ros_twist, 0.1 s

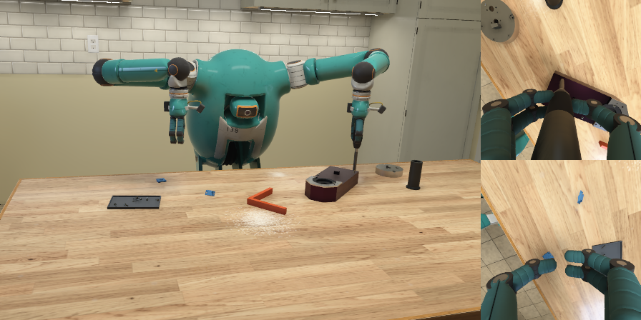R 446 -301 152, 0 1 -100, 95 -31 -1, 10, tips 0 -14 130, 12 13 131, -12 13 131. L 517 297 156, -3 3 -100, 90 -44 -4, 19, tips 0 20 129, 12 -17 130, -12 -15 130. Base. Camera 1914 -505 527, -92 26 -28, 26 97 4

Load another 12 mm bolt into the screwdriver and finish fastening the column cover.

right_twist: {linear: {x: 0.000, y: 0.000, z: 0.000}, angular: {x: 0.00, y: 0.00, z: 0.00}}
right_gripper: {position: 0.011}
right_thumb: {thumb_x: 0.000, thumb_y: 0.000, thumb_z: 0.000}
right_index: {index_x: 0.000, index_y: 0.000, index_z: 0.000}
right_middle: {middle_x: 0.000, middle_y: 0.000, middle_z: 0.000}
left_twist: {linear: {x: 0.001, y: 0.000, z: -0.023}, angular: {x: 0.00, y: 0.00, z: 0.00}}
left_gripper: {position: 0.004}
left_thumb: {thumb_x: 0.000, thumb_y: 0.000, thumb_z: 0.000}
left_index: {index_x: 0.000, index_y: 0.000, index_z: 0.000}
left_middle: {middle_x: 0.000, middle_y: 0.000, middle_z: 0.000}
cmd_vel: {linear: {x: 0.000, y: 0.000}, angular: {z: 0.00}}
